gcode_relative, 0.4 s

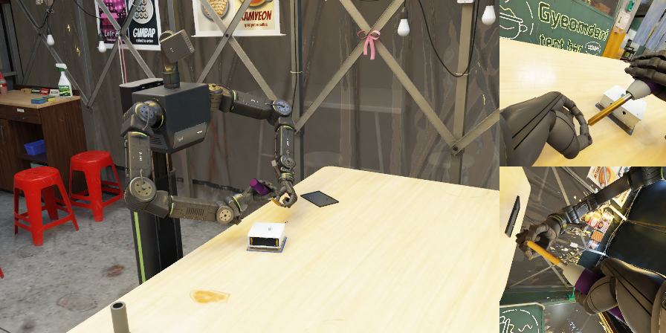R 518 -26 157, 90 43 -4, -32 72 62, 0, tips 13 37 101, 18 42 104, 5 38 101, -10 40 102, -23 39 90. L 484 61 63, -18 -79 -59, -98 12 13, 0, tips 16 -34 90, 16 -45 91, 6 -37 54, -8 -36 48, -18 -35 44. Base. Camera 1445 -1531 837, -54 78 -31, 83 55 -5

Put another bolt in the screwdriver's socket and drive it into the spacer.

T1 G91 G1 X-0.1 Y-15.3 Z12.3 A0.0 B0.0 C0.0 S0.5
